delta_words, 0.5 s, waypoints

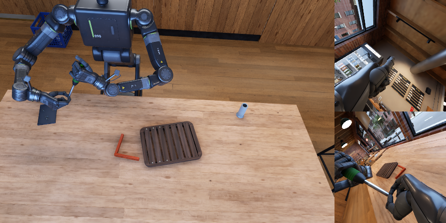R -449 922 782, 74 31 60, 59 13 -80, 0, tips 17 41 106, 19 53 108, 6 45 63, -10 43 56, -22 42 51. L -398 738 858, -64 -33 69, 45 57 69, 0, tips 65 -95 79, 21 -36 70, 5 -32 67, -11 -28 61, -28 -39 73. Base. Camera 1881, 4 79 61, 100 -6 0

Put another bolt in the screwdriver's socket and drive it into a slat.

R left 10 down 17 near 3 tipaway 1 ccw 2t501506497i501494497m500500501r500500500l500500500 L right 0 tipaway 0t499499500i500498494m500497493r499498496l500500497 B500500500
